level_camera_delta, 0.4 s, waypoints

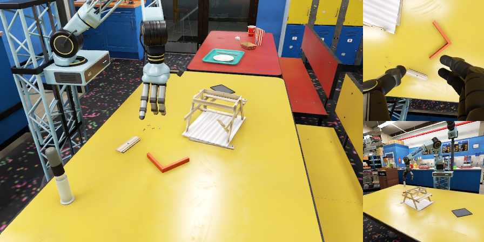R -96 489 1002, -1 100 2, -18 2 -98, 70, tips 0 -51 176, 30 43 178, 0 43 178, -30 120 161. Base. Camera 729, 0 49 87, 100 1 0

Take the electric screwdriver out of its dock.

R426493436500490500461t500525495i500480496m500480496r500496503 B500500500
